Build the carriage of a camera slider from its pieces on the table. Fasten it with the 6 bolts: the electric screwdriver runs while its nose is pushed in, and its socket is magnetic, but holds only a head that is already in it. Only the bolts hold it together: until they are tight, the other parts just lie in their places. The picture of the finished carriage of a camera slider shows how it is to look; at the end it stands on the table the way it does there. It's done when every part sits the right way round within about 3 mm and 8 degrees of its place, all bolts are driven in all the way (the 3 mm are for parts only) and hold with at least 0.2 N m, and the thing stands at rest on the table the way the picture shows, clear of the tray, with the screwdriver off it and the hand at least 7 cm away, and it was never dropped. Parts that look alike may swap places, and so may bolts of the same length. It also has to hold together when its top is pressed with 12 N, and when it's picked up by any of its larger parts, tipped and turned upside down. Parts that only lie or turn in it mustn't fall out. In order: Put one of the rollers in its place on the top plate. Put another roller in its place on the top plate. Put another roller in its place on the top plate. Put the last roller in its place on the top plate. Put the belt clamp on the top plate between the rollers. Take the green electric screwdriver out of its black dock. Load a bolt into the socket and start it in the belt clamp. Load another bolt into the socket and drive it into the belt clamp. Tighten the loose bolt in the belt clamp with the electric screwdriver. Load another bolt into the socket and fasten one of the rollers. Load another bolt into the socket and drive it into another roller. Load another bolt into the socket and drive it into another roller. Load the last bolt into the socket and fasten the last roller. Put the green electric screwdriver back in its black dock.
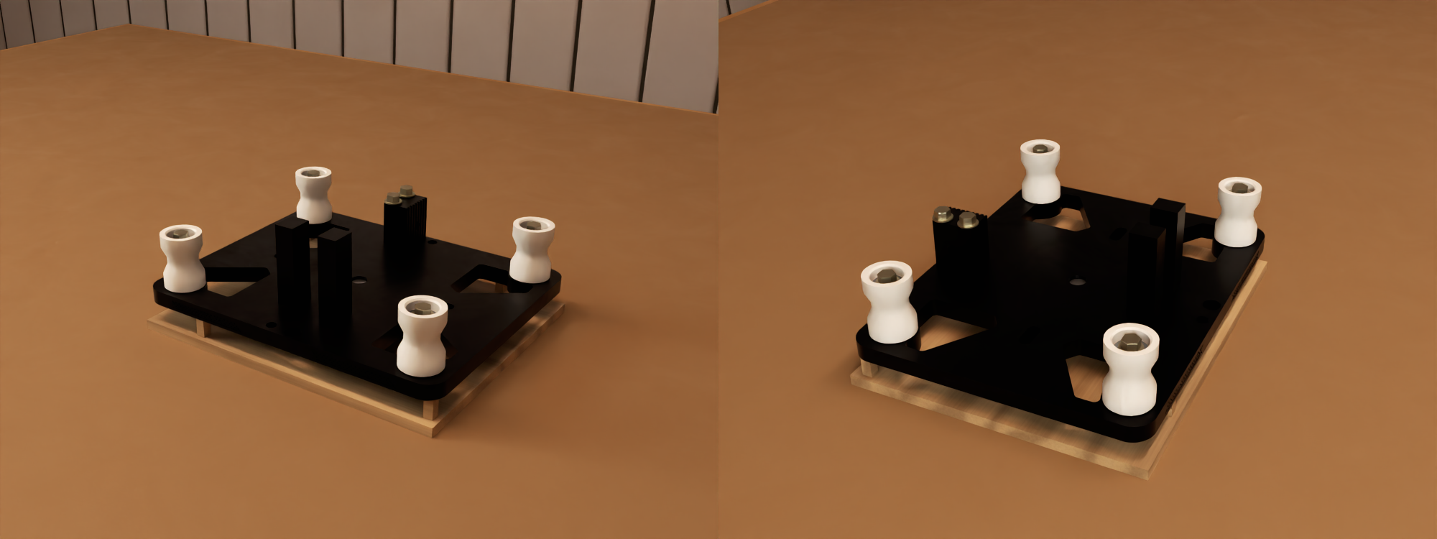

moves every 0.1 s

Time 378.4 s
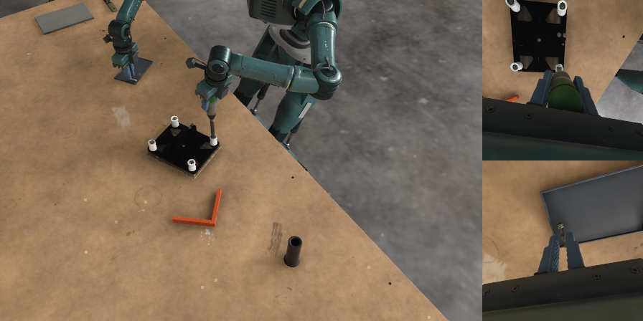C552 R387807600502600500541499591013e420723659 L470762513481596519563498578033e555725500

L500500500
L500501500
hold
L500502500
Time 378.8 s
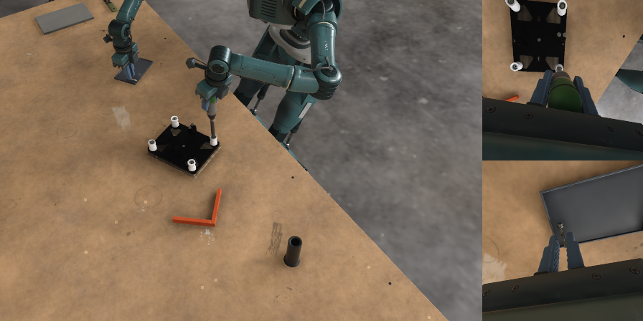C552 R387807600502600500541499591013e420722659 L470762513481596518563498578033e555725500

hold
L500499500
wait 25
R500501500500500500497
R500503500 L500500500
R500505500 L500502500
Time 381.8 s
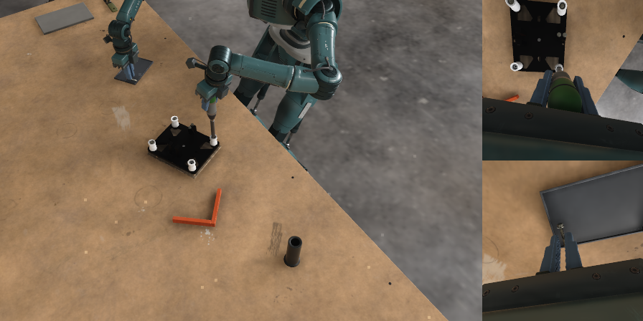C552 R387808600502600500541499591009e420723659 L470762513481596518563498578033e555725500

R499506500 L500504500
R499507500 L500506500
R500506500 L500506500
R500503500 L500506500
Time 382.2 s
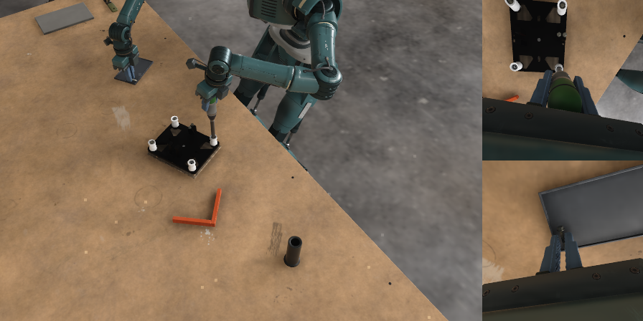C552 R387810600502600500541499591009e420725658 L470763513481596518563498578033e555726500

R500501500 L500506500
hold
R500500501
R500500502
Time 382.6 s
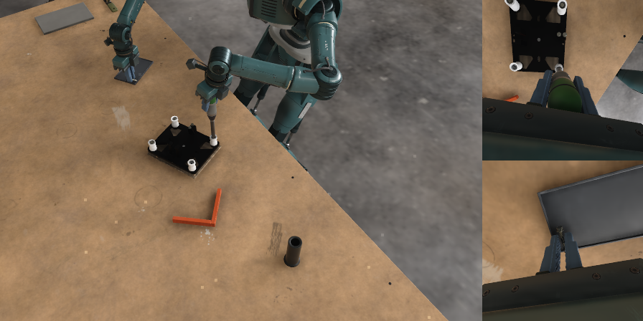C552 R387810600502600500541499591009e420725659 L470763513481596518563498578033e555726500

R501501502
R501502501
R501503500 L500505499
R500504500 L500506499
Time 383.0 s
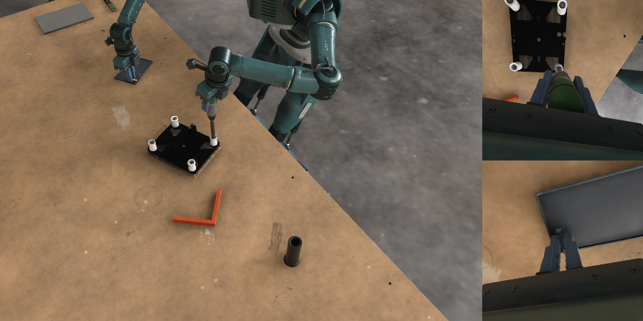C552 R388811601502600500541500591009e420725659 L470763513481596518563498578033e555726500

hold
R499502500
R499501500500500500491
hold
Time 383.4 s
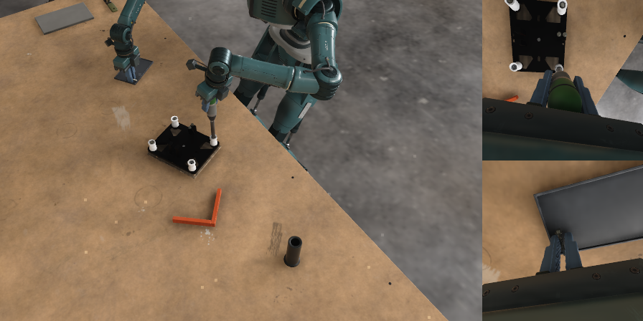C552 R388812601502600500541500591005e420725659 L470764513481596519563498578033e555726500

hold
R500501499 L500505500
hold
L500505500
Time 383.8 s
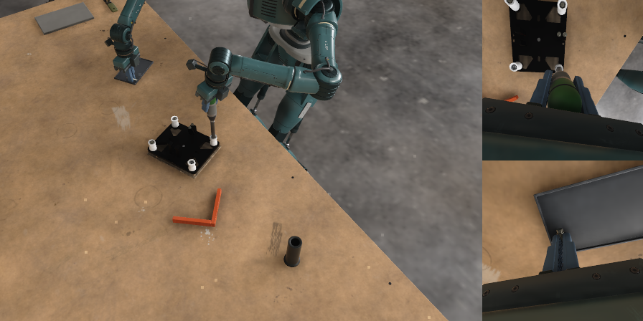C552 R388812601501600500541499591004e420725659 L470764513481596518563498578033e555726500

hold
L499505500
hold
L500505500
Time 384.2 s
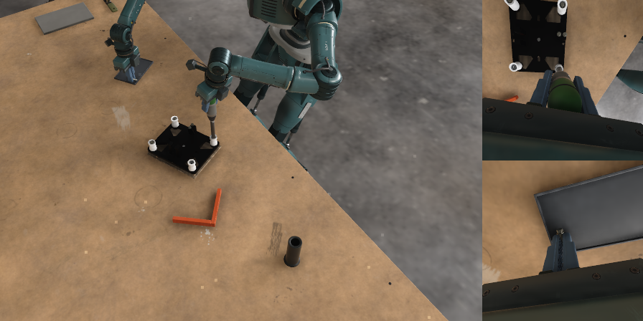C552 R388812601501600500541500591004e420725659 L470764513481596518563498578033e555726500

L500505500
hold
hold
L500505500
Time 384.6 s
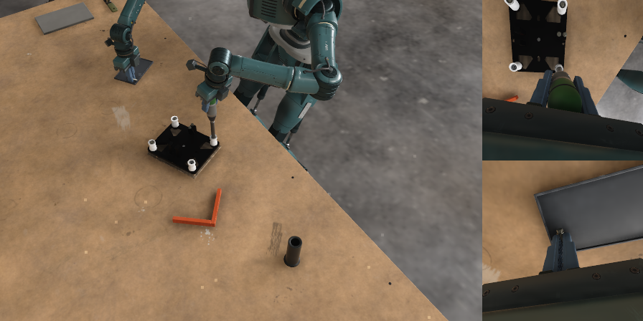C552 R388812601501600500541500591004e420725659 L470764513481596518563498578033e555726500

hold
L500505500
hold
L500506499
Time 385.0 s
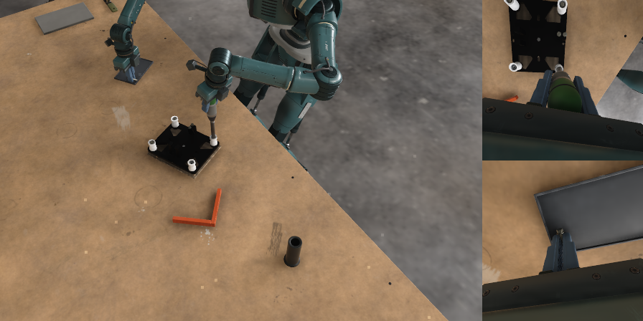C552 R388812601501600500541500591004e420725659 L470764513481596518563498578033e555726500

hold
L500505500
hold
hold
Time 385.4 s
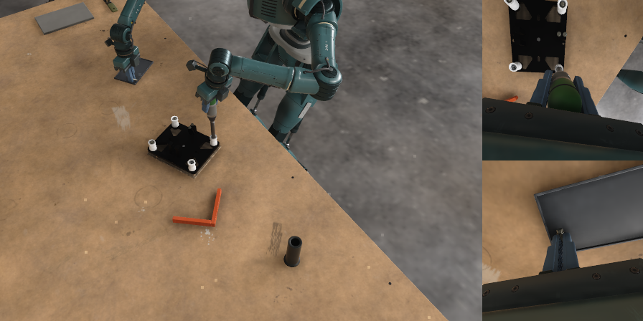C552 R388812601501600500541500591004e420725659 L470765513481596518563498578033e555726500

hold
hold
hold
hold
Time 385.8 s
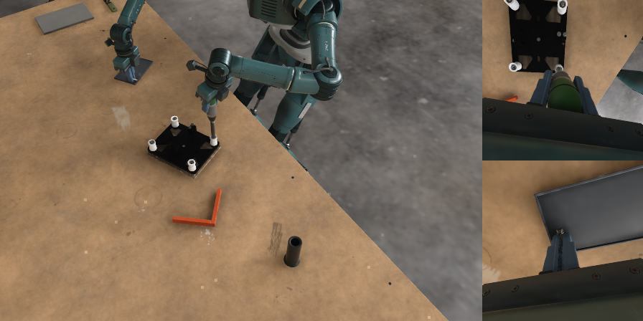C552 R388812601501600500541500591004e420725659 L470765513481596518563498578033e555726500

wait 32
R500498500 L500504499
R500495500 L500503499
R500489499499499500500 L501501500
R502484497498497499500 L501499500
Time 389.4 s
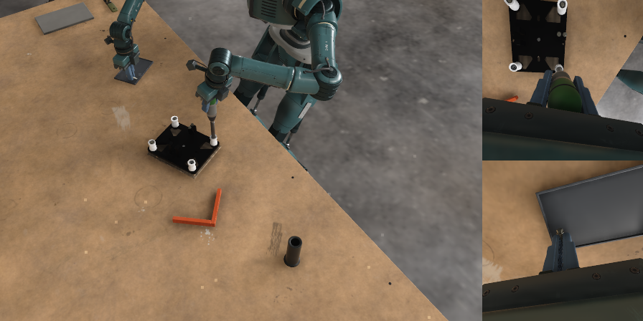C552 R388809600502600499540500592004e420724660 L470764513480596518563498578033e555726500

R506482493495492498500 L500496500
R510482490492486497500 L499493500
R514484487488480496500 L498487502
R518488485484475496500 L497482504
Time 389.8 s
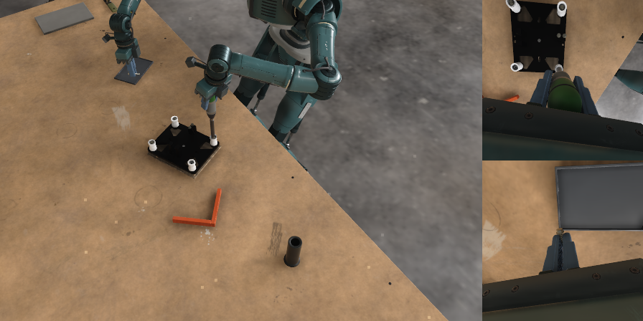C552 R392802596508599486517512598004e419721665 L470761514481596519563498578033e554725500

R521492482480471497500 L495482508
R522493481478470498500 L492482511
R523493480477470500500 L488482516
R523493479476471502500 L484483521
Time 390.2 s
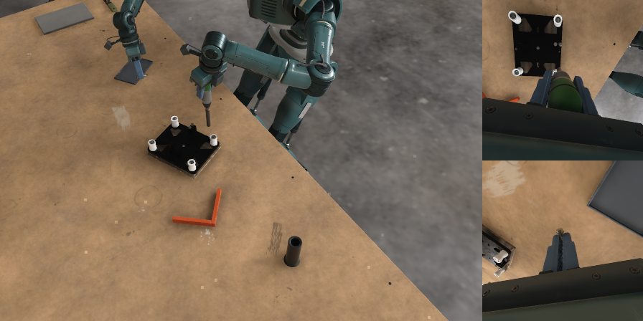C552 R401799587521590462476543587004e419727673 L466753519481596519563498578033e549723500

R522492480475473504500 L480485525
R522492481474474505500 L478486528
R523491481473474508500 L477487530
R522491481472476510500 L476487531
